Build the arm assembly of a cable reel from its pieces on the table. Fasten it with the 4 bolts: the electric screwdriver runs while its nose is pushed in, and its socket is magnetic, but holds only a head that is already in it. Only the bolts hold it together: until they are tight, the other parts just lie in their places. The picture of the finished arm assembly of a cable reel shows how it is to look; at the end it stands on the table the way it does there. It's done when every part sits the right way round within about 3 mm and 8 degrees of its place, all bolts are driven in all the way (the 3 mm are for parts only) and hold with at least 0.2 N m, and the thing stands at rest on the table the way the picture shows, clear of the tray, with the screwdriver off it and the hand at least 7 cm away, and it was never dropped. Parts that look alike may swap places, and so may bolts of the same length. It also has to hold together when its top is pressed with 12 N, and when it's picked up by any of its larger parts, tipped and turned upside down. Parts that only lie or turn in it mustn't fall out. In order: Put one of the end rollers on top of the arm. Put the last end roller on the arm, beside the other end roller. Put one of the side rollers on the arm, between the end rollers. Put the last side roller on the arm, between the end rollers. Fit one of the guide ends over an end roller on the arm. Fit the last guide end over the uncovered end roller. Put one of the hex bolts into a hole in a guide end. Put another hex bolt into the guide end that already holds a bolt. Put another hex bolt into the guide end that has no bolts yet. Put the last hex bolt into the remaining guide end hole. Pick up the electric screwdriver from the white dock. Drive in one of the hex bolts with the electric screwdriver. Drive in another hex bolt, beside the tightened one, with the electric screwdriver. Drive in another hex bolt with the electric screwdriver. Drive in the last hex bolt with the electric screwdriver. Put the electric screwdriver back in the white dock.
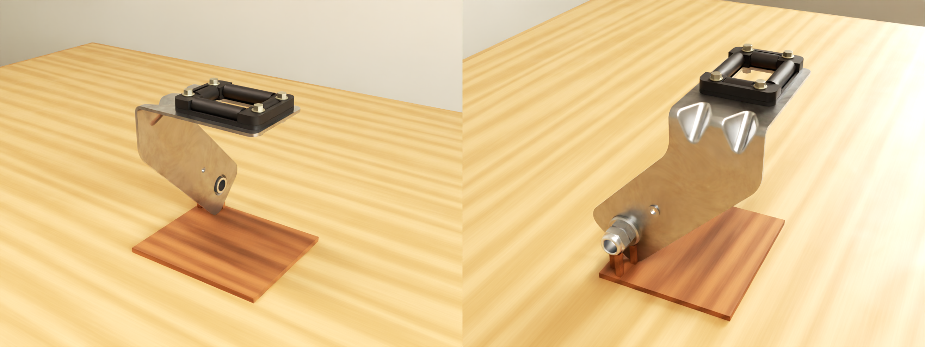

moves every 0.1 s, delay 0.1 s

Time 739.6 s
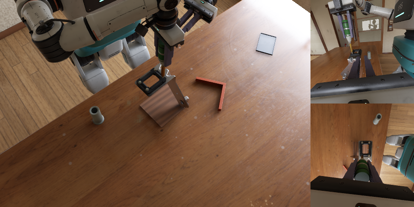C563 R508691388500600501444499583037e438639364 L520708429435516426424497565017e544696552

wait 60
R501500500
R501502500
R500504501
R500503501
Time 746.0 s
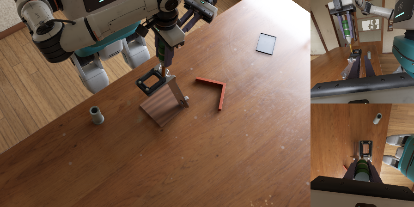C563 R508692388500600501444499583037e438640364 L520708429435516426424497565017e544696552

R499501500
R499501499
R500502499
R500503500
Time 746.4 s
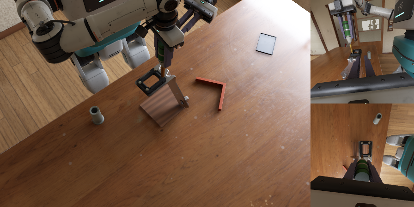C563 R508692388500600501444499583037e438640364 L520708429435516426424497565017e544696552

R500504500
R500504500
R500504500
R500505500
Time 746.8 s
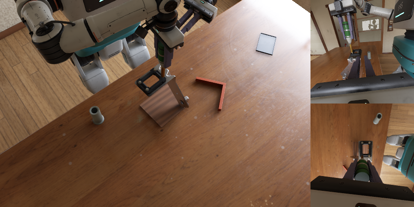C563 R508693388500600501444499583037e438640364 L520708429435516426424497565017e544696552

hold
hold
hold
hold
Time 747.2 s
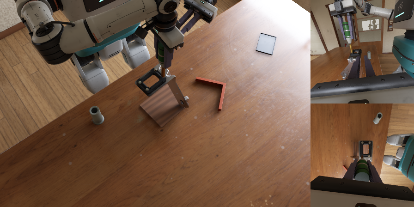C563 R508693388500600501444500583037e438641364 L520708429435516426424497565017e544696552

Re503507499
hold
hold
hold
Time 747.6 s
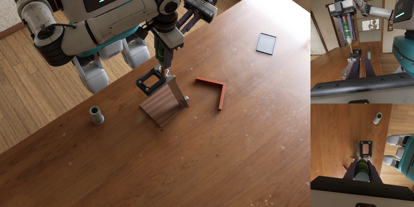C563 R508694388500600501444499583037e438642363 L520708429435516426424497565017e544696552

hold
hold
hold
hold
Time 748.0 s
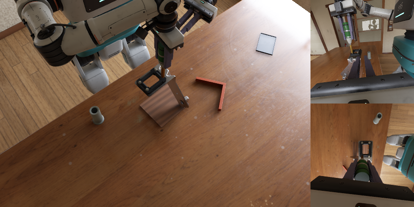C563 R508694388500600501444499583037e438642363 L520708429435516426424497565017e544696552

hold
hold
hold
hold
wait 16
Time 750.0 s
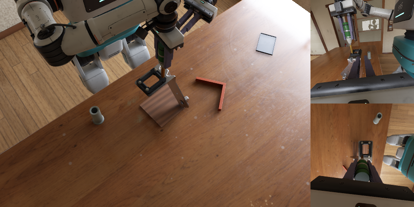C563 R508694388500600501444499583037e438642363 L520708429435516426424497565017e544696552

hold
R500504500
R500505500
R500505500
R500505500
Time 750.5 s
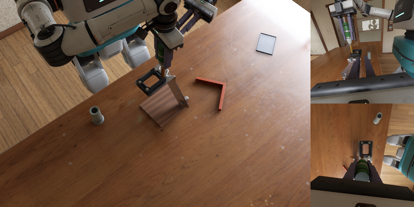C563 R508694388500600501444499583037e438642363 L520708429435516426424497565017e544696552

R500505500
hold
R501505500
hold
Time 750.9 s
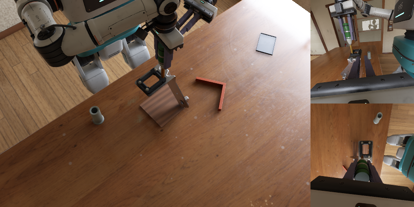C563 R508695388500600501444499583037e438643363 L520708429435516426424497565017e544696552

hold
R500504500
R500505500
hold
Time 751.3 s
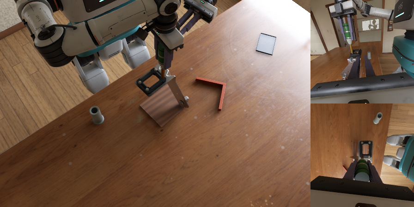C563 R508695388500600501444499583037e439643363 L520708429435516426424497565017e544696552

hold
hold
R500505500
hold
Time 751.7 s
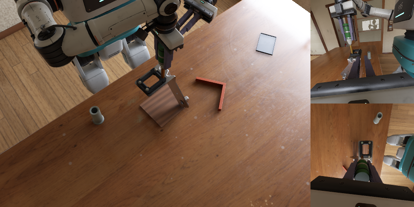C563 R508695388500600501444499583037e438643363 L520708429435516426424497565017e544696552

hold
R500505500
hold
R500505500
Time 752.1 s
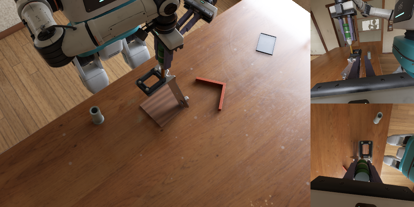C563 R508695388500600501444500583037e438643363 L520708429435516426424497565017e544696552

hold
R501505500
hold
R500506500
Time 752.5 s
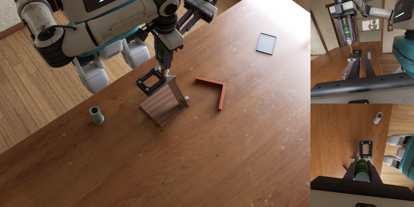C563 R508696388500600501444499583037e438643363 L520708429435516426424497565017e544696552

hold
hold
hold
R501506500
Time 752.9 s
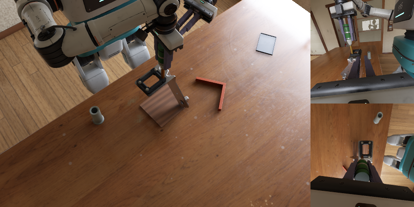C563 R508696388500600501444500583037e438643363 L520708429435516426424497565017e544696552

hold
hold
hold
hold
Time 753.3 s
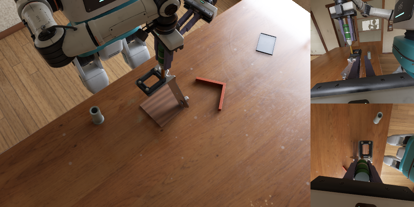C563 R508696388500600501444499583037e439643363 L520708429435516426424497565017e544696552

hold
hold
hold
hold
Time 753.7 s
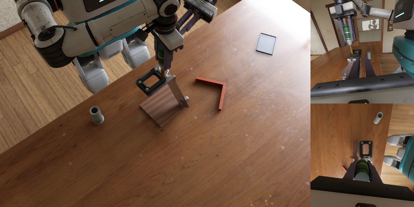C563 R508696388500600500444499583037e439643363 L520708429435516426424497565017e544696552

hold
hold
Re504516497
hold
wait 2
